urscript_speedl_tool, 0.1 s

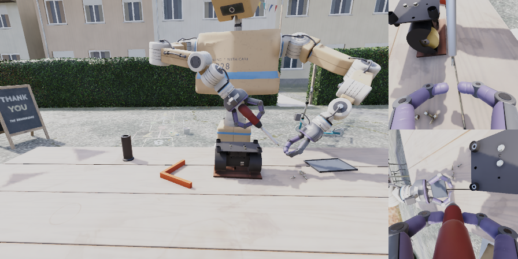R 227 195 740, 68 72 -13, -69 69 19, 23, tips 0 -20 130, 0 19 130. L 335 313 713, -69 72 7, 16 5 99, 13, tips 0 15 130, 0 -15 130. Base. Camera 366, -1 28 96, 100 2 0

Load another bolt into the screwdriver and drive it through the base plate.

speedl(in_tool([0.003, 0.012, -0.012, 0.00, 0.00, 0.00]), a=5) # right
rq_move(238) # right
set_thumb([0.000, 0.000, 0.000]) # right
set_index([0.000, 0.000, 0.000]) # right
speedl(in_tool([0.013, -0.001, 0.010, 0.00, 0.00, 0.00]), a=5) # left
rq_move(229) # left
set_thumb([0.000, 0.000, 0.000]) # left
set_index([0.000, 0.000, 0.000]) # left
set_base([-0.019, 0.126, 0.24])
